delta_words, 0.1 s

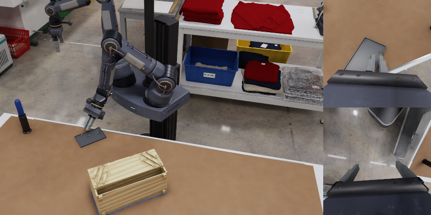R -593 875 1709, 0 100 0, 7 0 -100, 110. L -385 1143 1274, -41 72 -55, -81 -1 59, 10. Base. Camera 1186, 1 62 79, 100 -2 0

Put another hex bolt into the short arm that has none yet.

R right 0 tipaway 0 open 1 L right 1 up 8 tipaway 5 ccw 8 B500500500
